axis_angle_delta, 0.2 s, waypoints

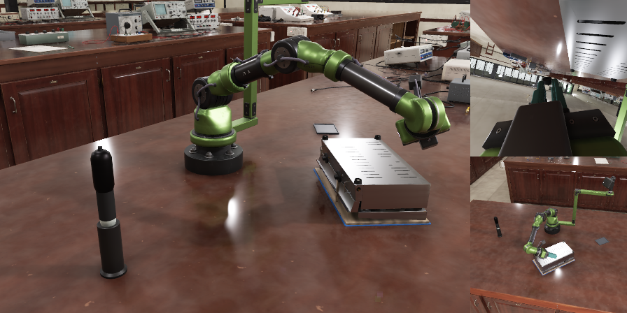R 529 112 172, -22 87 -43, -81 -42 -42, 15. Camera 789 -906 479, -58 74 -35, 79 62 0

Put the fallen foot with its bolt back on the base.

position: 1.0 -1.5 -0.1; rotation: 0.37 0.63 -0.68 9.5; gripper: 1.3
